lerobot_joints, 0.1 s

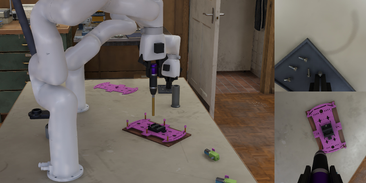R joints 34 -8 5 116 0 73 -75, 400 -58 291, 1 -1 -100, 92 40 0, 31. L joints 1 51 -42 86 37 66 -5, 573 612 30, -11 -11 -99, 71 -70 0, 2. Camera 208 -1636 709, 8 95 -30, 100 -8 0
{"right_j1.pos": 34.0, "right_j2.pos": -8.2, "right_j3.pos": 4.7, "right_j4.pos": 115.5, "right_j5.pos": -0.1, "right_j6.pos": 72.8, "right_j7.pos": -75.1, "right_grip.pos": 35, "left_j1.pos": 0.9, "left_j2.pos": 51.5, "left_j3.pos": -41.6, "left_j4.pos": 86.3, "left_j5.pos": 37.2, "left_j6.pos": 65.9, "left_j7.pos": -5.3, "left_grip.pos": 2}

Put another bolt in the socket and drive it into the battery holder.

{"right_j1.pos": 34.0, "right_j2.pos": -8.3, "right_j3.pos": 4.7, "right_j4.pos": 115.4, "right_j5.pos": -0.1, "right_j6.pos": 73.0, "right_j7.pos": -75.1, "right_grip.pos": 21, "left_j1.pos": 1.0, "left_j2.pos": 51.5, "left_j3.pos": -41.5, "left_j4.pos": 86.3, "left_j5.pos": 37.2, "left_j6.pos": 65.8, "left_j7.pos": -5.3, "left_grip.pos": 0}
